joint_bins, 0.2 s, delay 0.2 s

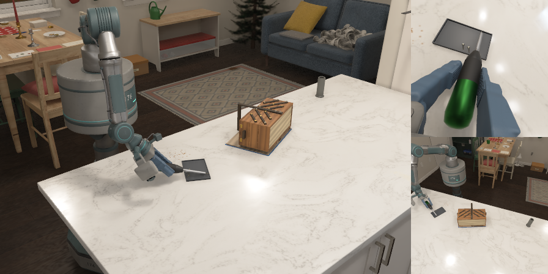R joints 51 69 94 77 42 27, 512 -335 806, 55 35 -76, 53 -85 -1, 36. Torso joints 305. Base. Camera 1124 -1556 1674, -31 83 -47, 94 35 -1

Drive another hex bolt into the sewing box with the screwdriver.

128 128 128 128 128 128 0 128 128 128 128
